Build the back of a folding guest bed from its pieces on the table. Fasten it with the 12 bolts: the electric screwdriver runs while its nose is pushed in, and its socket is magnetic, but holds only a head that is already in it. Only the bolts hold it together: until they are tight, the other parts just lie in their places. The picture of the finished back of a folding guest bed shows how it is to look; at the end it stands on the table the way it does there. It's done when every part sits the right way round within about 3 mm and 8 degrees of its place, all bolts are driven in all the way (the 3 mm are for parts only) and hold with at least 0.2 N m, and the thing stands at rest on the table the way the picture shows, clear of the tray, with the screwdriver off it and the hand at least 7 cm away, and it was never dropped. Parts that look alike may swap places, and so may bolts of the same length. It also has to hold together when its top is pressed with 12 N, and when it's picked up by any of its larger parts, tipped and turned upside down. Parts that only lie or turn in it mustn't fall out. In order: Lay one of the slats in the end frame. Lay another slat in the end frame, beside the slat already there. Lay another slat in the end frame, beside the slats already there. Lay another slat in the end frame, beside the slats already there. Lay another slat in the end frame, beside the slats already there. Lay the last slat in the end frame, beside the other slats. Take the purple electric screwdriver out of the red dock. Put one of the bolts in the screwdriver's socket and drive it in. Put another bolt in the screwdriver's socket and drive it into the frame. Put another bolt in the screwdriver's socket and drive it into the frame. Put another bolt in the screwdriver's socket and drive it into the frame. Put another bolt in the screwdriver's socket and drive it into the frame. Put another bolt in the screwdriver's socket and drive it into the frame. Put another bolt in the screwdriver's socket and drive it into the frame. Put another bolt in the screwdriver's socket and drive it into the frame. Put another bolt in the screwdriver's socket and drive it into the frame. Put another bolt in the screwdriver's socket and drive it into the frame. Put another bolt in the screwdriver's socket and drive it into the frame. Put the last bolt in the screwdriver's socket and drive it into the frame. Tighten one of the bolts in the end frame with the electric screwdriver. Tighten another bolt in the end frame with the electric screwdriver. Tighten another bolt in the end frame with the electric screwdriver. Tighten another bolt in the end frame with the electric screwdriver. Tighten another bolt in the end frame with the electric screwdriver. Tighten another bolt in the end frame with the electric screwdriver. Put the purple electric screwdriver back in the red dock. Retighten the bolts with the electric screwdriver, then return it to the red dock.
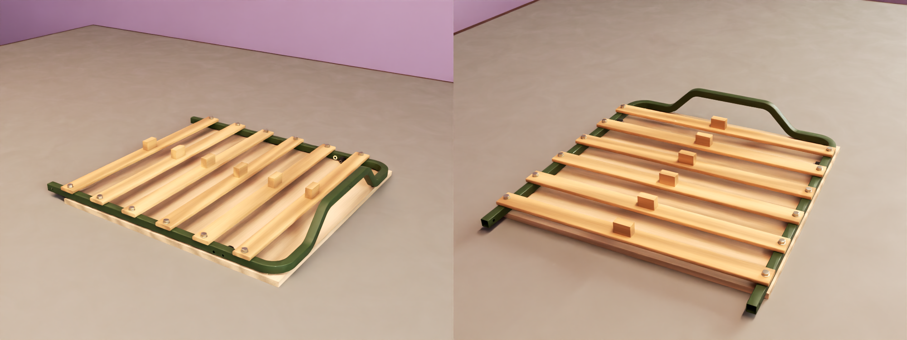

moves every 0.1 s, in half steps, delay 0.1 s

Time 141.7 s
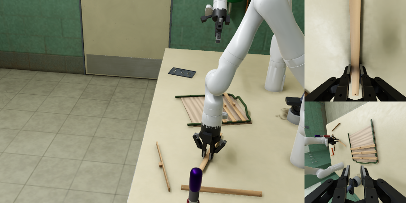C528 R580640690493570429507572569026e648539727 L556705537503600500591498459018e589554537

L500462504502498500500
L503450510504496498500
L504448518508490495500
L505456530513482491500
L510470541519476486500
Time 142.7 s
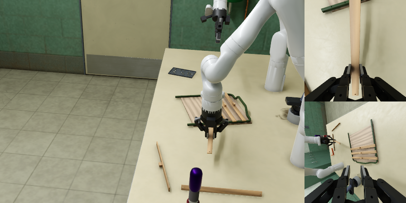C528 R580640690493570429507572569026e648539727 L559689551513597523598491485018e598549531

L509486549523472487500
L509484549523472485500
L507484549523472485500
L507486549523474487500
L511486547523474487500
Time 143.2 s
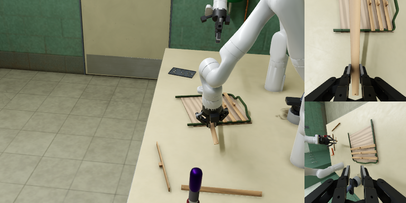C528 R580640690493570429507572569026e648539727 L561684564515588545597479508018e597550528

L511486549523472485500
L511486549522472484500
L512486551522476482500
L512484551522476482500
L512482551522478480500
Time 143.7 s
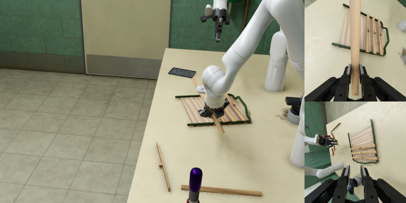C528 R580640690493570429507572569026e648539727 L564680577514575564589463525018e594552522

L509482547520480478500
L511482547519482474500
L513482549521482474500
L513482547521484474500
R497504494498500500500 L511484545521486472500
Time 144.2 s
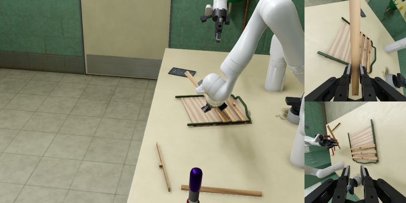C528 R580640690493570429507572569026e648539727 L566675591515559579573439532018e589557519

R494510483492500501500 L511486545519488472500
R488518467484500502500 L511486547521490472500
R481526452476500503500 L511484549521488470500
R475534438468500501500 L509484549519488470500
R472540429464500504500 L509482549519488472500
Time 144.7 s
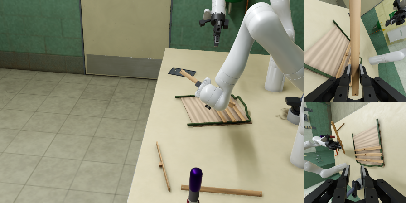C528 R578643685492564423507577564026e643541733 L569672602519541589552419526018e579566516

R470542425462502504500 L511480547521488472500
R472542423462502504500 L511482545521488472500
R471542421462502504500 L509484545519488472500
R473542420462500504500e396622580 L507484546519488472500e462550502
R472542423462502504500 L508484541519488472500
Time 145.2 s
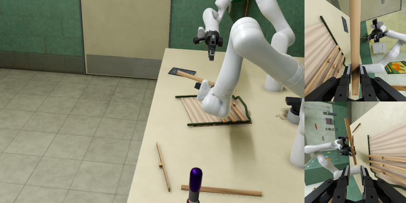C528 R569654663491532406504595532026e618561753 L572667616516517597523404513018e569578514

R472542425462502504500 L508486537517488474500
R476536426468502503500 L505490530514490480500
R480526430476502503500 L506494521509494487500
R487514439486502502500 L501496512505496491500
R493506456494502501500
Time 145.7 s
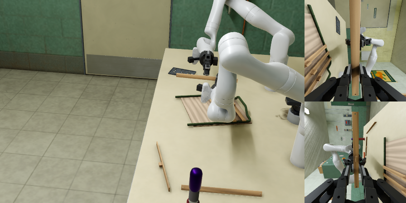C528 R563663644491504400502600504026e593596764 L573664625509502600503400501018e561589515

R497500474 L500500502
R499500488
hold
hold
hold
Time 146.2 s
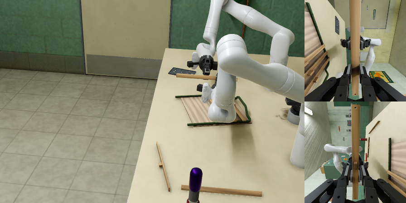C528 R562664636490500400501600499026e589601762 L574663626508500600500400500018e561591515

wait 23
R500500496
R498502486
R500502480498498500500
R500500480
R498500486
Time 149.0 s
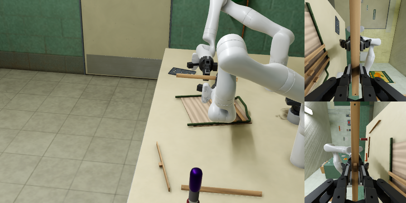C528 R562664633491499400501600499026e587602761 L574663626508500600500400500018e561590515

R499500492
hold
R500500500500500498500
R500500500500500498474
hold
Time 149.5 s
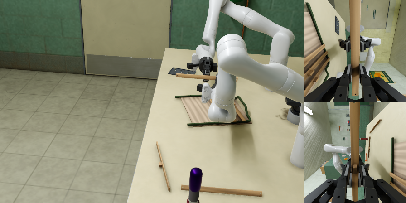C528 R562664631491499400502600499026e586603760 L574663626508500600500400500018e561590515

hold
hold
hold
hold
hold
hold
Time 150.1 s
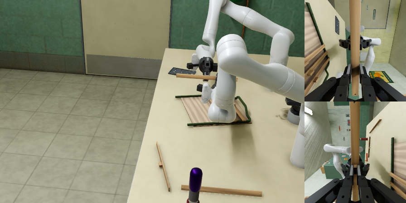C528 R562664631491499400502600499007e586603760 L574663626508500600500400500018e561591515

hold
hold
hold
hold
hold
hold
hold
hold
L500498500500500502500
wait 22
L500500500500500500516
hold
hold
hold
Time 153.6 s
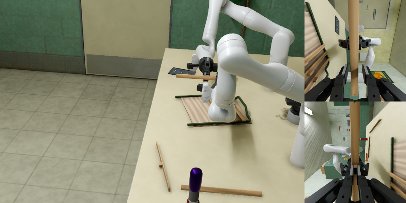C528 R562665632491499400502600499007e586603760 L574663626508500600500400500033e561590515

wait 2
L500500498
L499500488
L497500472500500500492
L493502452498500498500
L488504441493498495500
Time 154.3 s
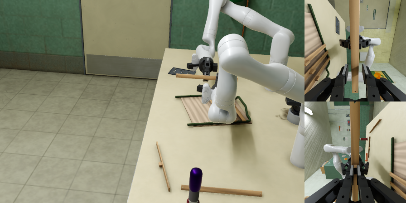C528 R562664631491499400502600499007e586603760 L573663623508500600500400500033e562590513

R502496500504500498500 L477508440487494487500
R502490500507502493500 L470512445482492482500
R502480500513504487500 L465516452478490478500
R500474500518504482500 L465516458475490477500
R502470498524504479500 L468516461475490477500
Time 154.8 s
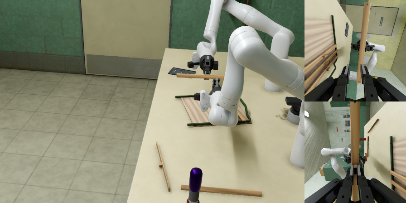C528 R562662632490504401507600503007e589596758 L567666608503512599487402512026e570580507

R502470498526504477500e551374428 L468516461475490477500
R504472498524506477500e554374406 L470516463476490479500
R502476500524506477500e557386399 L468514463476490479500
R504480498524508477500e560404401 L468512463478490478500e524462540
R504486500524510479500e560418405 L470512463478490478500
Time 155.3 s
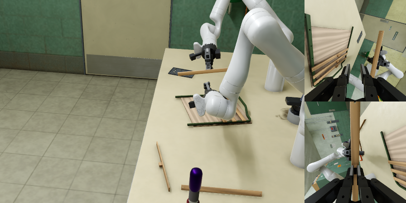C528 R563656632488528405528593524007e602565739 L559670598499534594464412531026e579567513

R504492500524510481500e559432411 L470512467478490480500
R502500500524512481500e556446422 L468514463476490479500
R502508500526514479500e552456426 L468516461475490477500
R502516500526516479500 L467516457475488477500
R502522500528518481500e544472441 L467516459476488479500
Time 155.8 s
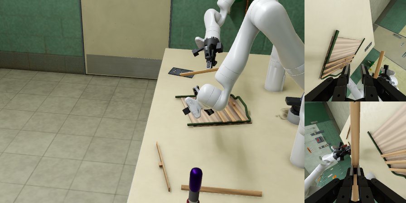C528 R564655632487548413547580537007e617548716 L551673588498551586446427542026e584560522

R502530500528520483500e540476439 L463516458474486479500
R500536500529520485500e533482436 L461516458474484479500
R500538502527520485500e527488437 L463514460474482483500
R502534502525520485500e525490437 L469514459476482484500
R504532502525520487500e523494437 L470512463478482486500
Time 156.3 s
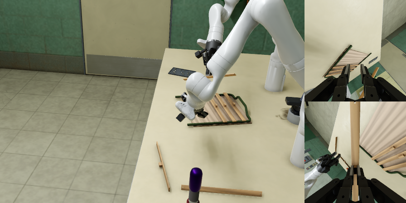C528 R564664633483571432568559544007e625543701 L541678576500571570425453547026e585558530

R504534502523518487500e519498438 L470514463479480488500
R504536500523518487500e513504436 L470514467481480490500
R504536502523518487500e511508432 L470514465481480492500
R502536502523516487500e510510426 L472516467479480492500
R502534502523518487500e510516423 L472514469479478492500
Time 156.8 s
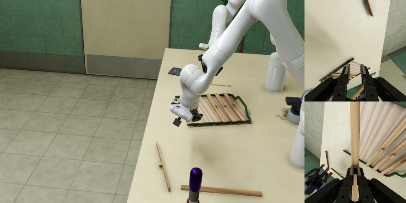C528 R565672633482584449580543542007e630543684 L533681566497582558414468540026e585557536

R504536502523518485500e511522414 L472512467479478492500
R504536502523518485500e512528406 L470512463479478492500
R504540502525520485500e510540392 L468512461477476492500
R504542500527520485500e512550388 L467514457477474492500
R504544502528520483500 L465514457477474492500
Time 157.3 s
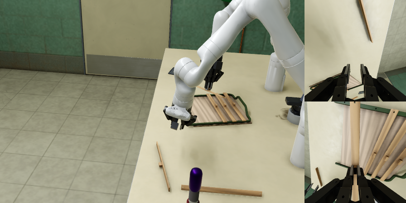C528 R566682635487595472592522532007e633549661 L525684556493592538404483524026e584558545

R504544504526520483500 L465516456475474491500
R504548504525520485500 L463512460475474491500
R504552502521516488500 L465514459475472491500
R502552500513510491500 L465514459475472493500
R502548498506506495500 L470518461477474492500
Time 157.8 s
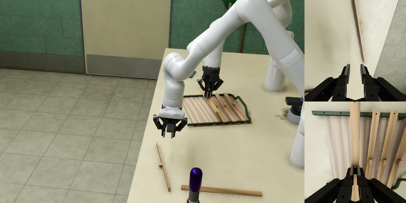C528 R567693636497600496598504518007e631564639 L516688544494599515400494501026e579564556

R500542500502502498500 L474520465479480492500
R500530500 L481524472485484494500
R500516502 L488526485492492497500
L495526492
R500500500 L498516500498500500500
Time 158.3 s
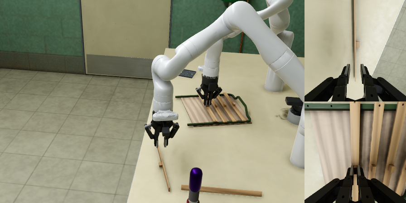C528 R567703636500600499599500516007e627571634 L510693536499600499401499485026e572574563

hold
hold
hold
hold
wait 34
L500510500
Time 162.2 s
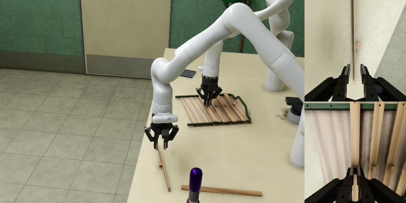C528 R567703636500600499599501516007e627571634 L509695536499600498401499485026e571575564

R498502498500502500500 L502522502
R498504498 L504536504500498500500
R498506500 L500540504
L500538502
R500504502 L502530500
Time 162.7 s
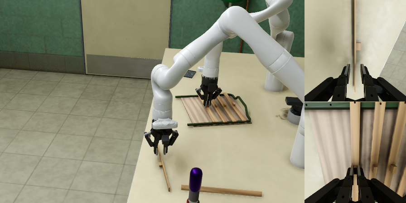C528 R567704635500600499599501515007e627571634 L510703537499600498401499484026e569578564

R500502500 L500514498
R500502500
hold
R500502500
L500498500500500500474
hold
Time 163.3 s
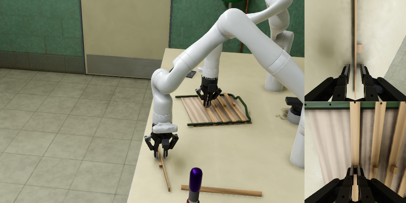C528 R567704635499600499599501515007e626572634 L510706537499600498401498484026e567580564

hold
hold
hold
hold
hold
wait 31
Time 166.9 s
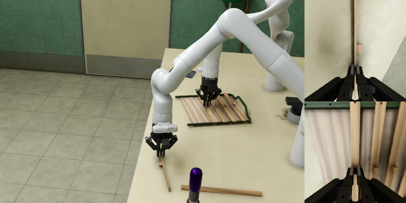C528 R567704635500600499599501515007e626572634 L510706537499600498401498484003e567580564

hold
L498490502
L498474502
L501454506502504502500
R500500500500500500519 L509444509504508500500
L518446520506514501500
L530456533508522503500
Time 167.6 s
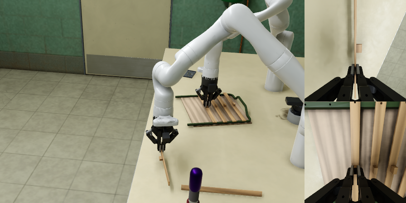C528 R567704635500600499599501515007e626572634 L510697538498600500401498486003e571575563

L537470542513530505500
L537476546515532504500
R500488500 L539482546515532504500
R500472498 L540484550515534504500
R498456496498496502500 L539484548515534504500
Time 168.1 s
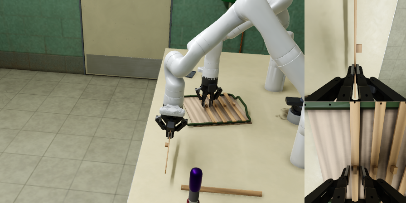C528 R567704636500600499599500515026e627571634 L519689549495599512401494512003e581563559

R498446498496492502500 L539482546515534504500
R496446498493486507500 L541482548515534506500
R493452495489478511500 L544486552515532506500e527478485
R495464492487472513500 L542484550515532506500
R495468492485470514500 L544484550515534506500
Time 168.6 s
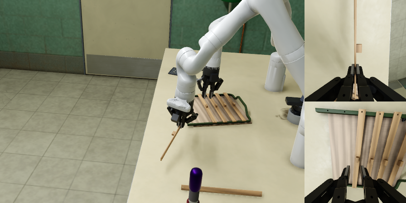C528 R566692635496600495597505523026e632562642 L529685560496597524409486539003e589555554

R497470494485470514500 L541482546515532508500
R495470494484470516500 L541484548515532508500
R495472492484470516500 L541482548515532510500
R495472492483470514500 L544482550515532510500
R497470492485468514500e488470580 L542480550516530514500
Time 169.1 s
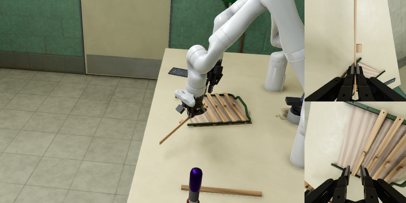C528 R564683632486596477584524549026e633551657 L542681575499592539428472564003e595550548

R497470494485470514500e482470591 L544482552516530514500
R497468490483470514500e482476591 L542482550516528516500
R497470494483470514500e479484585 L537482548516528516500
R495470492484470516500e477488583 L537482548516528516500
R495470494483470514500e475494581 L539484546516528518500
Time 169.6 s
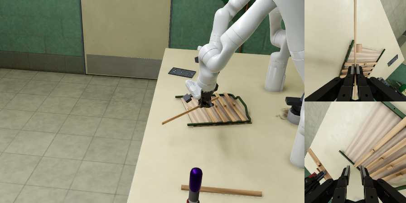C528 R563675630483590460562542566026e629544679 L552676589499585552454453575003e602546544

R495470494483468514500e474498579 L543484546516528518500
R495470492481468514500e472504577 L541484546516528518500
R497472490481470514500e470508574 L541484546516528516500
R495472492483470514500 L541484548518528516500
R495472492483470512500 L539484544516526516500
